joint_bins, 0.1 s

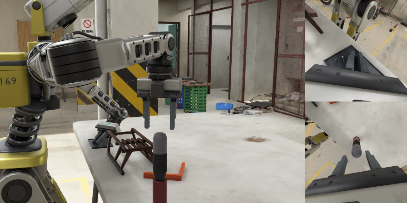R joints 133 86 -122 128 -81 97 -19, 312 -345 249, 0 0 -100, 87 -50 0, 56. L joints 55 61 -98 70 -51 96 -145, 251 335 17, -69 -56 -47, -63 78 0, 11. Torso joints 411. Base. Camera 22 -1134 447, 32 93 -16, 95 -32 0

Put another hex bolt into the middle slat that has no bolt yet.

128 128 128 128 128 128 128 130 128 128 128 128 128 128 128 19 128 128 128 128
